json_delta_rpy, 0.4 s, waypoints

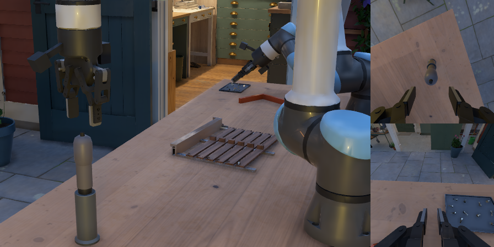R 566 -581 76, 73 5 -69, 6 -100 -1, 20. L 511 643 256, 0 0 -100, 92 -39 0, 63. Camera 13 1418 513, 35 -89 -29, -93 -37 1

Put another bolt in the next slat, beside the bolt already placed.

{"right": {"position": {"x": 36.7, "y": -130.8, "z": -16.9}, "rotation": {"roll": 0.2, "pitch": -8.4, "yaw": -9.3}}, "left": {"position": {"x": -0.1, "y": 0.0, "z": 0.0}}}
